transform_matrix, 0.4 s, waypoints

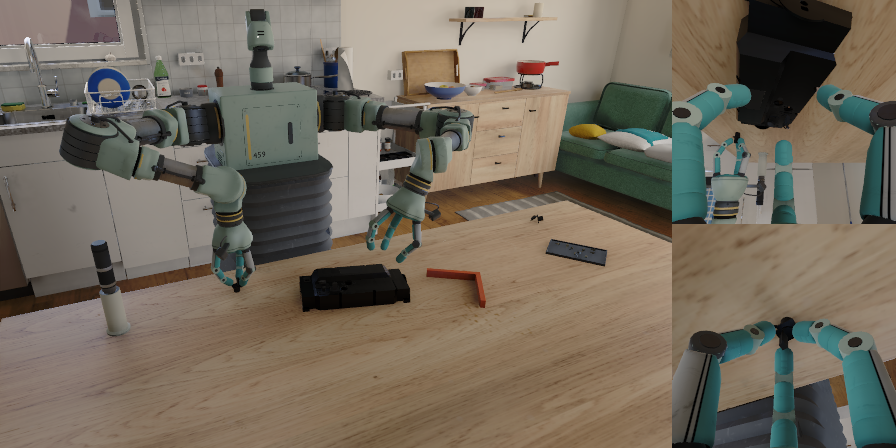R 372 -190 36, -1 1 -100, -84 -54 0, 19, tips 0 -18 147, 15 9 146, -15 9 146. L 518 134 114, 0 -45 -89, 87 44 -23, 65, tips 0 40 147, 35 -20 147, -35 -20 147. Base. Camera 1381 -378 625, -83 37 -41, 41 91 -1
right matrix: 0.544 -0.839 -0.007 0.372 -0.839 -0.544 0.014 -0.190 -0.016 -0.002 -1.000 0.036; gripper: 0.019; thumb: 0.000 -0.018 0.147; index: 0.015 0.009 0.146; middle: -0.015 0.009 0.146
left matrix: -0.499 0.866 -0.002 0.518 0.773 0.444 -0.453 0.134 -0.391 -0.228 -0.892 0.114; gripper: 0.065; thumb: 0.000 0.040 0.147; index: 0.035 -0.020 0.147; middle: -0.035 -0.020 0.147
base: 0.000 0.000 0.000

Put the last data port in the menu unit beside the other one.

right matrix: 0.544 -0.839 -0.007 0.373 -0.839 -0.544 0.014 -0.190 -0.015 -0.002 -1.000 0.034; gripper: 0.014; thumb: 0.000 -0.014 0.145; index: 0.011 0.006 0.144; middle: -0.011 0.007 0.144
